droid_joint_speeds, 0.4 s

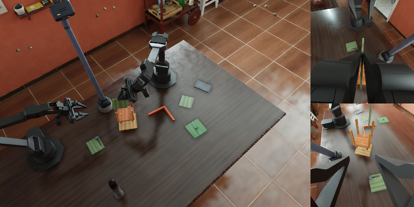R joints 75 -37 128 1 39 -1, 142 -157 268, 19 74 -64, 97 -25 0, 50. L joints 53 6 79 45 74 -68, 227 21 311, -34 -67 -66, -89 45 1, 2. Camera 941 -272 1317, -46 34 -82, 63 77 -3

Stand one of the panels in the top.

[0.00, 0.00, 0.00, 0.00, 0.00, 0.00, 0.23, -0.07, 0.02, 0.10, 0.02, -0.05, -0.10, 1.00]
